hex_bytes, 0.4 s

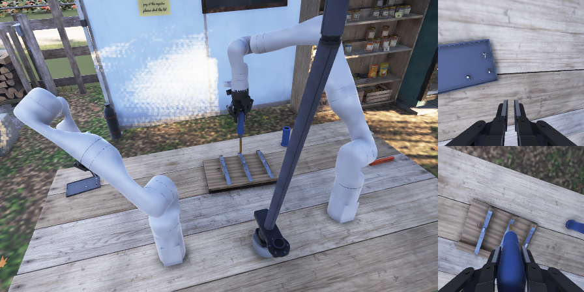R 69 585 1089, 1 100 0, 85 -1 52, 32. L -584 732 925, 28 95 -10, 93 -25 26, 10. Camera 1596, -3 56 83, 100 5 0

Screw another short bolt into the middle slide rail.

80581186D800800800BD38BF4C087F9E97C44ACE1F
